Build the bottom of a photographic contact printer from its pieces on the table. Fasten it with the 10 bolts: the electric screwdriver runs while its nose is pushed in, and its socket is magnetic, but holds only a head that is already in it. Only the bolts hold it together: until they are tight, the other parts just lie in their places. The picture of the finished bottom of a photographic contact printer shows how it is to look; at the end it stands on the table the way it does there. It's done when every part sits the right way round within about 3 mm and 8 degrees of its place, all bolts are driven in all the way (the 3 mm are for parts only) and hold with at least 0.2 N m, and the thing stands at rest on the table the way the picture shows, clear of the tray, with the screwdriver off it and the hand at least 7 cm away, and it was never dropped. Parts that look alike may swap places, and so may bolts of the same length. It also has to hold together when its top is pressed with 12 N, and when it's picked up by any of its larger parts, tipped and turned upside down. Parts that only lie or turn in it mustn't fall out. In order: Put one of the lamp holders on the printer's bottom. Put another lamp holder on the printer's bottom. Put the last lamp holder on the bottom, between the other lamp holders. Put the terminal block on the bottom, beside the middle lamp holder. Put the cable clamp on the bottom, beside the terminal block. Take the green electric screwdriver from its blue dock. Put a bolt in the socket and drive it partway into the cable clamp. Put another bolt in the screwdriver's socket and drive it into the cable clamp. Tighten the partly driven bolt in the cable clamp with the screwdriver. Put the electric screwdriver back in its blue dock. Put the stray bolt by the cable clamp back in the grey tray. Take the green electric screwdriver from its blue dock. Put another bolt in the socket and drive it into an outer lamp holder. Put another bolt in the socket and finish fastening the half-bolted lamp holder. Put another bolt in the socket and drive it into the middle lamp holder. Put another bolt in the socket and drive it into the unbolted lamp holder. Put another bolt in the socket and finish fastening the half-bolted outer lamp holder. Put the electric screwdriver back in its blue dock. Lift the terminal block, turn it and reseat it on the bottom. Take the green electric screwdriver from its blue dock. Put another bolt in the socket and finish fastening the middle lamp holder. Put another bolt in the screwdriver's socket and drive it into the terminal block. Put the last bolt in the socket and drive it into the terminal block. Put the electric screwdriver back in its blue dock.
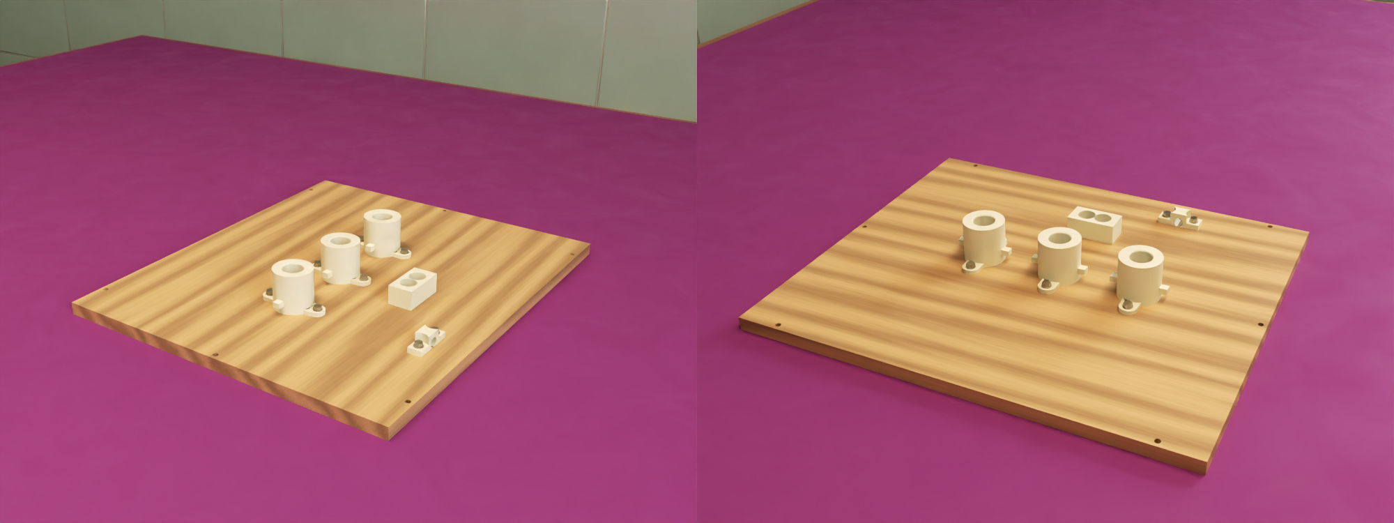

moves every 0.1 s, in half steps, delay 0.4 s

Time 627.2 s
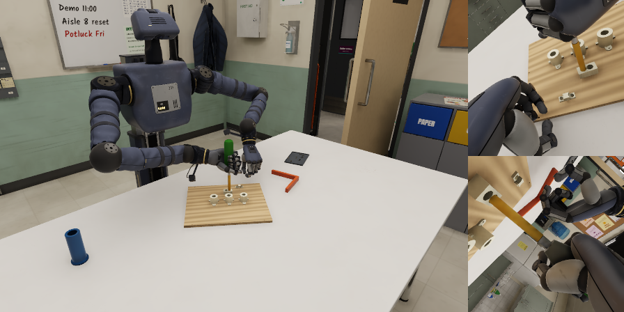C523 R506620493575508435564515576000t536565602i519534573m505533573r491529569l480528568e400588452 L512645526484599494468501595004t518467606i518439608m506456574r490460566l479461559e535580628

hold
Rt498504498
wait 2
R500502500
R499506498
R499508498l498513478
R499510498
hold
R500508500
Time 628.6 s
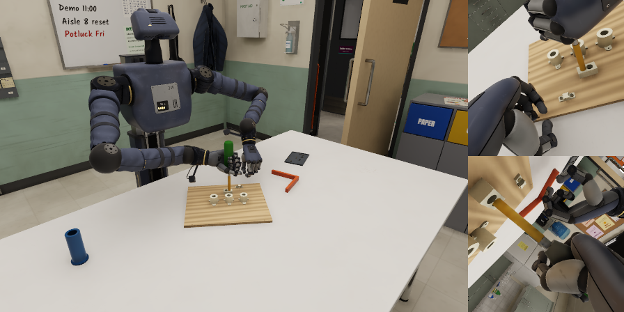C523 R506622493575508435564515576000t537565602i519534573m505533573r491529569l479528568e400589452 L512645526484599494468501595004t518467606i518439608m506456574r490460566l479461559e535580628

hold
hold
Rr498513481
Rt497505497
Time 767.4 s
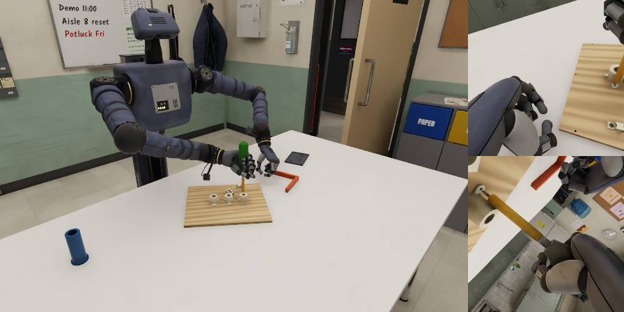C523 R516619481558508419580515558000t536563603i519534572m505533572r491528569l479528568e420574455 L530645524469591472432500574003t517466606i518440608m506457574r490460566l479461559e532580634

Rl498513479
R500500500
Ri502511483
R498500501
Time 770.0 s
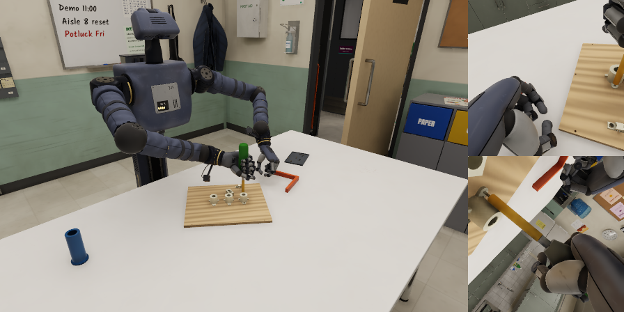C523 R516620481558508419580515558000t536563603i520534572m505533572r491528569l479528568e420574455 L530645524469591472432500574003t517466606i518440608m506457574r490460566l479461559e532580634

R498500501502500499500
R498502501
hold
R500502500
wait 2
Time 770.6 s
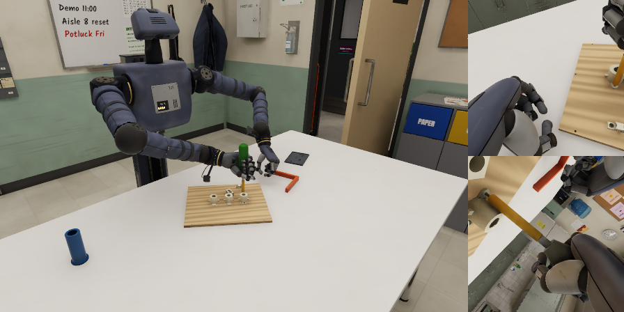C523 R516621481558508419580515558000t536563603i520534572m505533572r491528569l479528568e420575456 L530645524469591472432500574003t517466606i518440608m506457574r490460566l479461559e532580634

hold
Rm500510484
hold
hold
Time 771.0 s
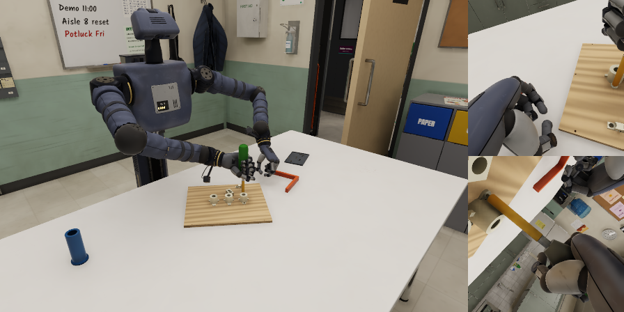C523 R516621481558508419580515558000t536563603i520534572m506533572r491528569l479528568e420575456 L530645524469591472432500574003t517466606i518440608m506457574r490460566l479461559e532580634

hold
hold
hold
Rr498514481
hold
Ri501511484
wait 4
R500500500i502511484
Rl498513479
R500504500r499514482
R502508499
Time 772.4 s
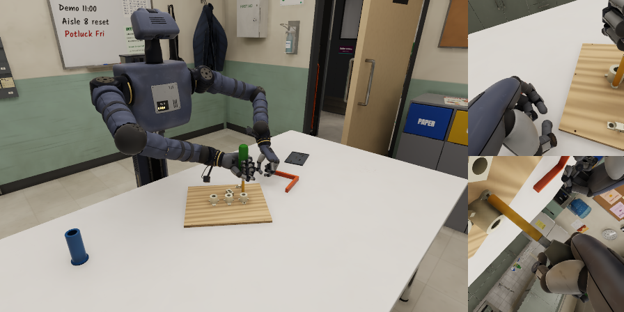C523 R516622481558508419580515558000t536563603i519535573m506533572r491528569l479528568e420575456 L530645524469591472432500574003t517466606i518440608m506457574r490460566l479461559e532580634

R502508499
R500506500
R500506500
Rl499513478
Ri502511483
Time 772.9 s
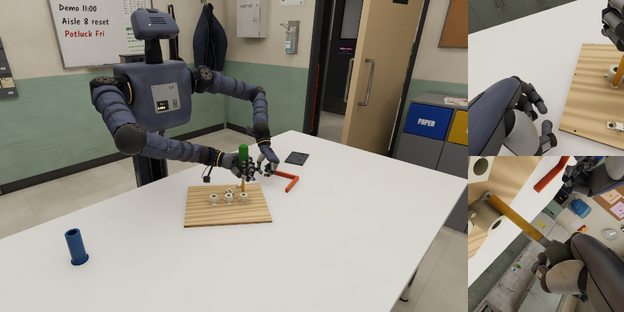C523 R517622481558509419580515558000t536563603i519535573m505533572r491528569l479528568e420575456 L530645524469591471432500574003t517466606i518440608m506457574r490460566l479461559e532580634

hold
R501506502
hold
Ri503511483
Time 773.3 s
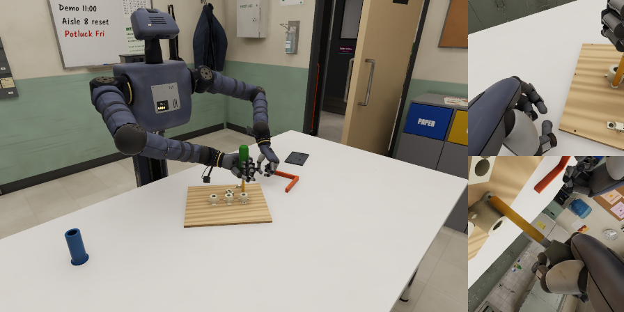C523 R517622481558509419580515559000t536563603i519535573m505533572r491528569l479528568e420575456 L530645524469591472432500574003t517466606i518440608m506457574r490460566l479461559e532580634

hold
R498506501
hold
hold
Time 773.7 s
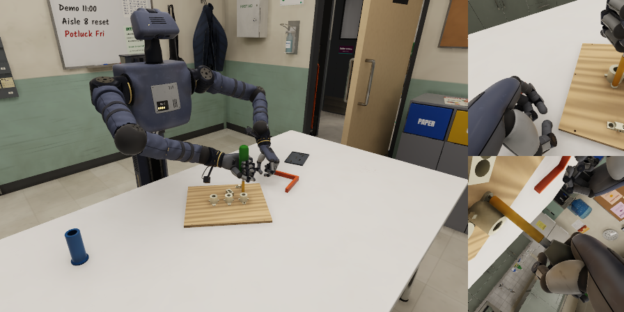C523 R517622481558509419580515559000t536563603i519534573m505533572r491528569l479528568e420576456 L530645524469591472432500574003t517466606i518440608m506457574r490460566l479461559e532580634

R500506500
hold
hold
hold
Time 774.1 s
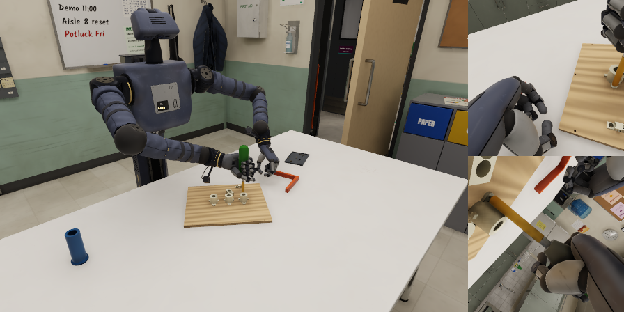C523 R517622481558509419580515559000t536563603i520534573m506533572r491528569l479528568e420576456 L530645524469591472432500574003t517466606i518440608m506457574r490460566l479461559e532580634

hold
Ri502511483
R500506500
hold
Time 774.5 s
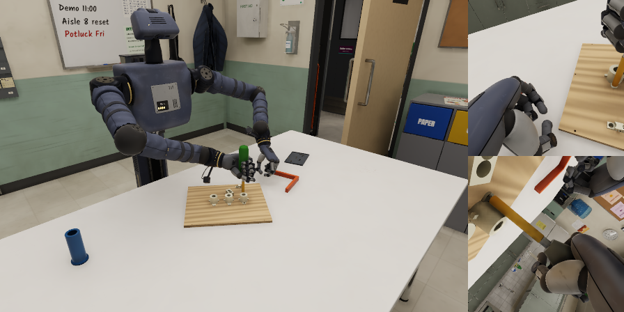C523 R517623481558509419580515559000t536563603i520534573m506533572r491528569l479528568e420576456 L530645524469591471432500574003t517466606i518440608m506457574r490460566l479461559e532580634

hold
R500506500
hold
Rl499513478
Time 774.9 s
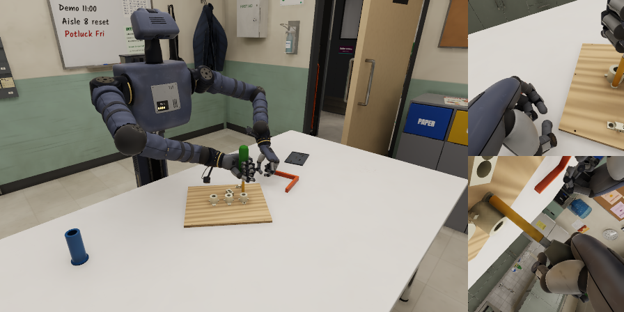C523 R517623481558509419580515559000t536563603i520534572m506533572r491528569l479528568e420576456 L530645524469591471432500574003t517466606i518440608m506457574r490460566l479461559e532580634

R500506500
Rr498514481
hold
hold
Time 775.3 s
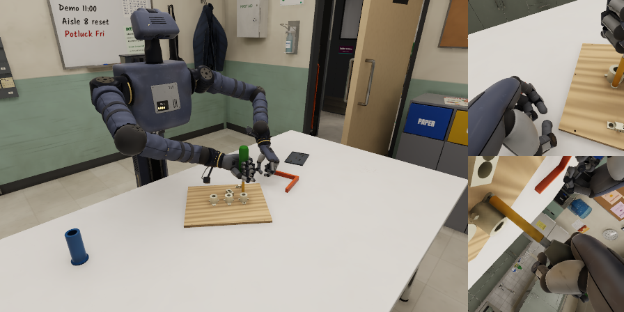C523 R517623481558509419580515559000t536563603i520534572m506533572r491528569l479528568e420576456 L530645524469591471432500574003t517466606i518440608m506457574r490460566l479461559e532580634

hold
hold
hold
R498506501
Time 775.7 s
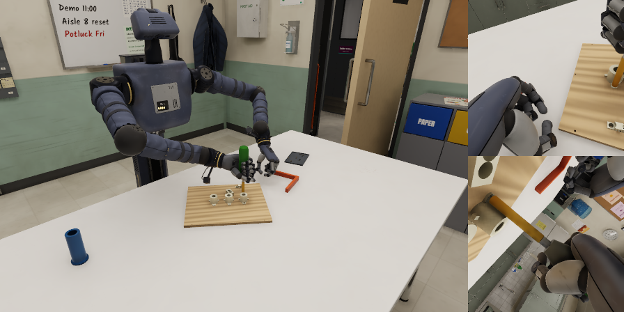C523 R517623481558509419580515559000t536563603i520534572m506533572r491528569l479528568e420576456 L530645524469591471432500574003t517466606i518440608m506457574r490460566l479461559e532580634

hold
hold
R500508500
hold
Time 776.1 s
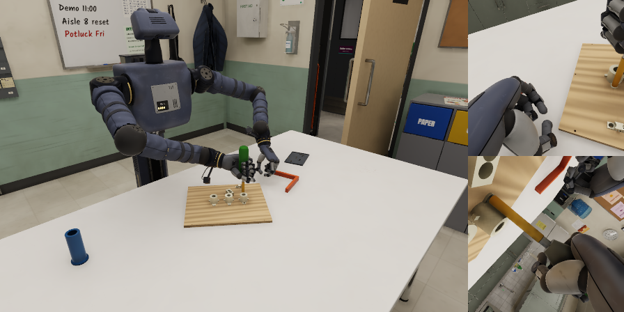C523 R517623481558509419580515559000t536563603i520534572m506533572r491528569l479528568e420576456 L530645524469591472432500574003t517466606i518440608m506457574r490460566l479461559e532580634

hold
hold
hold
hold
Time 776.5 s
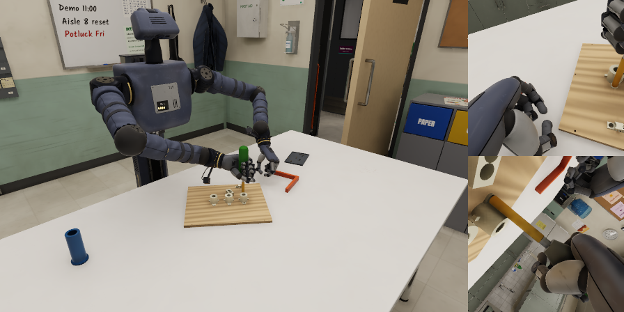C523 R516623481558509419580514559000t536563603i520534573m506533572r491528569l479528568e420576456 L530645524469591471432500574003t517466606i518440608m506457574r490460566l479461559e532580634

hold
hold
hold
Rr499514482
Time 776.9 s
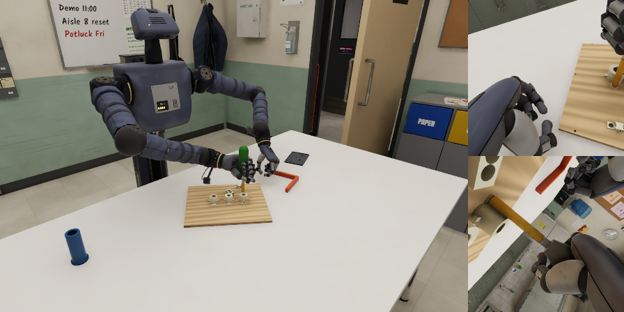C523 R517623481558509419580514559000t536563603i520535573m505533573r491528569l479528568e420576456 L530645524469591471432500574003t517466606i518440608m506457574r490460566l479461559e532580634

hold
hold
hold
hold
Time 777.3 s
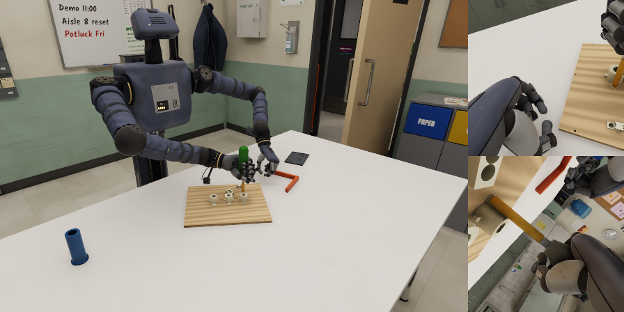C523 R516623481558509419580514559000t536563603i520534573m505533572r491528569l479528568e420576456 L530645524469591471432500574003t517466606i518440608m506457574r490460566l479461559e532580634

hold
hold
hold
Ri502511483
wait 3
R498502501
R499500503500496500500
R502500504500488500500
R503502505499484498500
R501500506
R499498503
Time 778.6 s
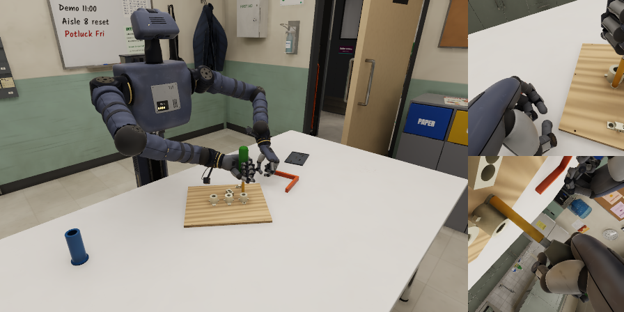C523 R516623481558509419580514559000t536563603i520534573m506533572r491528569l479528568e420576456 L530645524469591472432500574003t517466606i518440608m506457574r490460566l479461559e532580634

R499498503
R501496502
R501494502r498514481
R500492500500502500500
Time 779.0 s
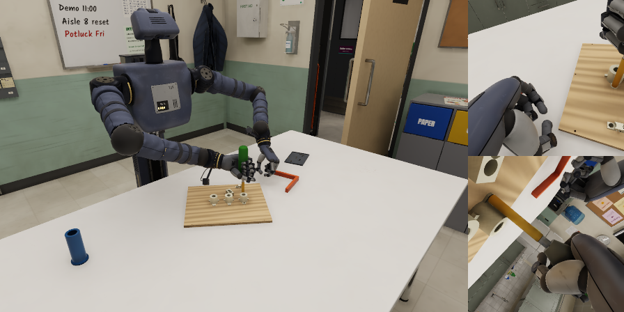C523 R517623482564509424575514565000t536563603i520534573m506533572r491528569l479528568e418575454 L530645524469591472432500574003t517466606i518440608m506457574r490460566l479461559e532580634

R500490500
R500490500
R497492499e503486496
R497494499
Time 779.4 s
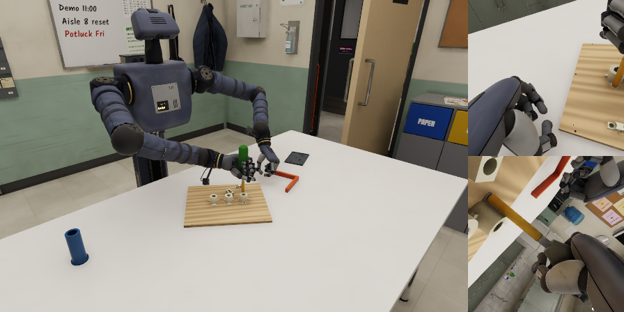C523 R517623482564508424575515565000t536563603i520534573m506533572r491528569l479528568e418575454 L530645524469591472432500574003t517466606i518440608m506457574r490460566l479461559e532580634

hold
hold
hold
Rr498514482
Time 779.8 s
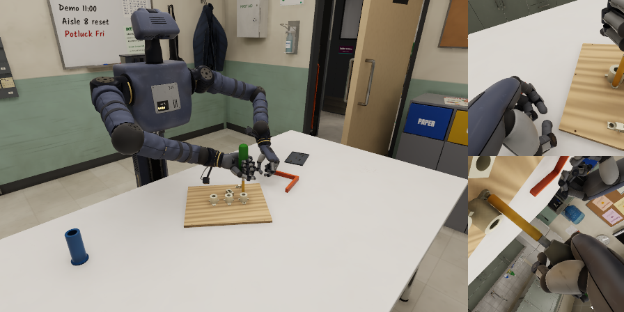C523 R517621482564508423575515564000t536563603i520534573m506533572r491528569l479528568e419574454 L530645524469591472432500574003t517466606i518440608m506457574r490460566l479461559e532580634

Rl498513478
hold
hold
hold
hold
Rl499513478
Rm499510484
hold
hold
hold
hold
hold
hold
hold
Rm500509483r499514482
hold
hold
hold
Rm500510484
hold
Ri501511483
hold
hold
hold
Ri502511483
hold
hold
hold
hold
hold
hold
hold
Rr498514481
hold
hold
hold
Ri502511483
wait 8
Ri503511483r498514482
hold
hold
hold
R500492500 L503498505500498500500
R500484500 L510496515501496497500
R498470501503500501500i502511483 L523490531503494496500
R496456502 L533486546504490495500
R500444500509502500500 L542480564504486495500
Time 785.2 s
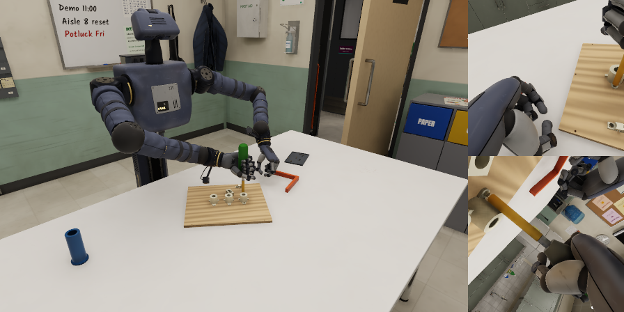C523 R517621482564508423575515564000t536563603i520534572m505533572r491528569l479528568e419573454 L530645524469591472432500574003t517466606i518440608m506457574r490460566l479461559e532580634

R503442496517504498500e493466490 L551478577506484495500
R508446489529508494500 L559476584506482495500
R514458484541512492500 L559478584506482495500
R519476484552516491500r499514482 L559480584505482493500
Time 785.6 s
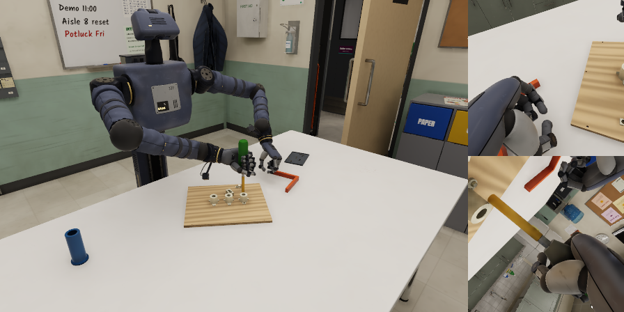C523 R517615482564508423575514564000t536563603i520534572m505533572r491528569l479528568e418570453 L535643530473592472429501570003t517466606i518440608m506457574r490460566l479461559e531576639

R520488487557518488500e496522502 L560482581507482492500
R520498492561520487500 L560492581508482494500
R520502494561520487500m500510485 L561502583506482495500
R519510502562518488500 L560510586505482493500
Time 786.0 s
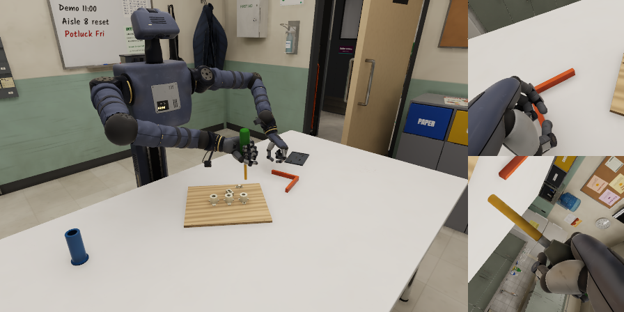C523 R519605480560521423579499561000t536563603i520534572m505533572r491528569l479528568e416566451 L547639547480594473421501561003t517466606i518440608m506457574r490460566l479461559e527562649

R518514509561518487500e504544516 L561516588507482492500
R519518519561518487500 L560520586508482494500
R521520527561518487500 L561520583508482494500
R521520532555518489500 L556518577505484493500
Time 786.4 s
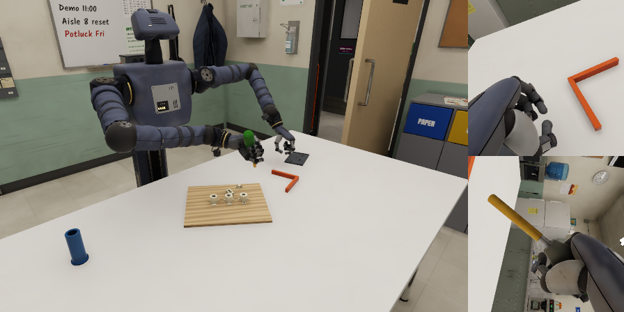C523 R523606478552548430585468542000t536563603i520534572m506533572r492528569l479528568e415573452 L561637565488596475413502550003t517466606i518440608m506457574r490460566l479461559e523551655

R518516534549516490500e516540530 L548514567505486493500
R513510529537512492500 L537510553504488495500
R509506522526508493500m500510484 L525506535503492496500
R505504513514504497500 L512502519
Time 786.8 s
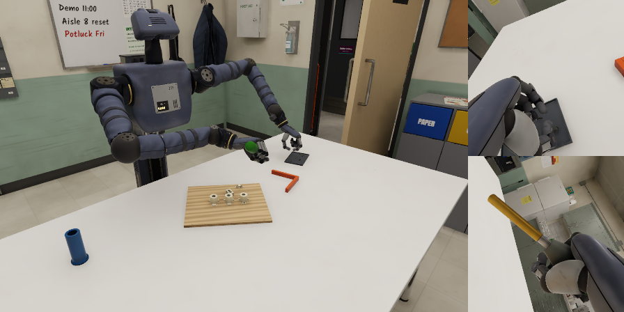C523 R527611482550571450584447510000t536563603i520535573m506533572r492528569l479528568e416584457 L574641583496598479408505538003t517466606i518440608m506457574r490460566l479461559e521546657

R501500506 L504500507502498499500
Rr498514481 L501500502
Ri501511483
hold
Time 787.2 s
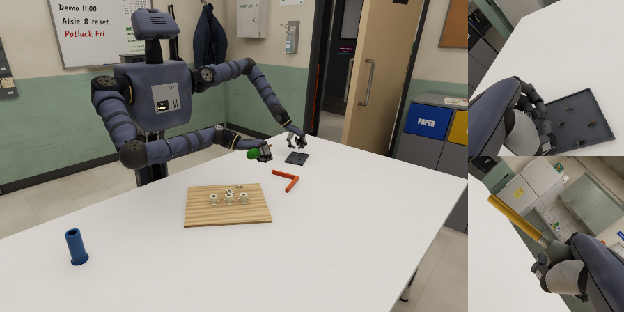C523 R531614489551579467581442486000t536563603i520535573m506533572r492528569l479528568e419591462 L583643595501598481405507530003t517466606i518440608m506457574r490460566l479461559e520545658

hold
Ri502511483
hold
hold
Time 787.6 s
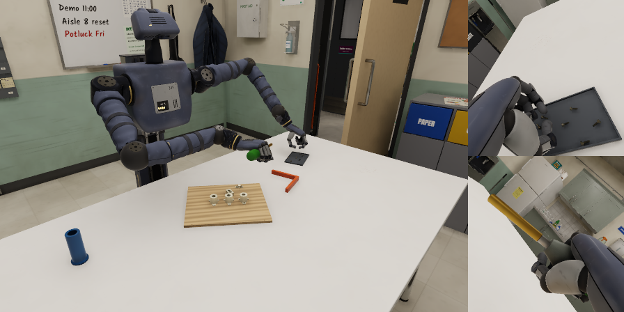C523 R531614489551580469580442485000t536563603i519535573m506533572r491528569l479528568e419592463 L584644596502598482405507530003t517466606i518440608m506457574r490460566l479461559e520546658

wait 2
Rm499510484
hold
Rr498514482
Rm500510484 L498510496
L495522491500498500500
L494536485500496500500
L493546483
L494546488500498500500
L496536493
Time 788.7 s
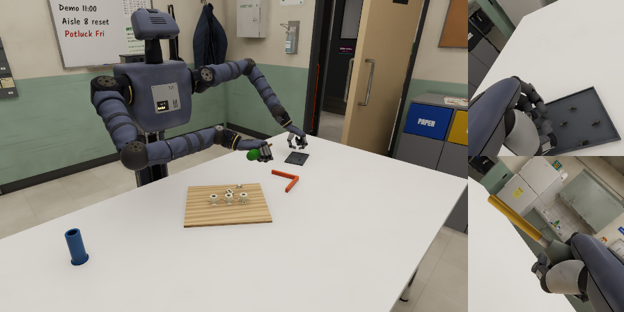C523 R531614489551580469580442485000t536563603i519535573m505533572r491528569l479528568e419592463 L583645595502598482405507529003t517466606i518440608m506457574r490460566l479461559e520546658

L498522496
L500510500
Rr499514482 L500506500
L500506500
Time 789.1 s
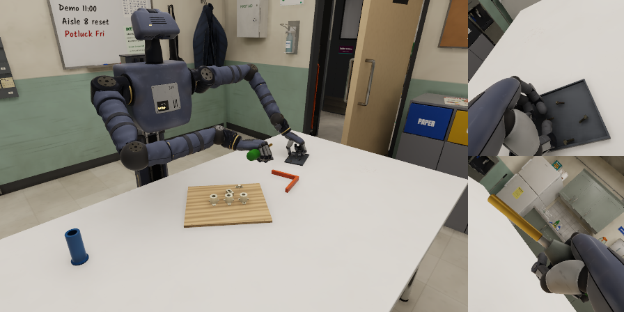C523 R531614489551580469580442485000t536563603i519535573m505533572r491528569l479528568e419592463 L583654592502598482404507527003t517466606i518440608m506457574r490460566l479461559e523553655

Ri503511483 Lt500501501
Lt500499501i500502500
Lt500499500i500502499r500500499
Ri502511483 Lt500498500i500503499m500500497r500500497l500500498
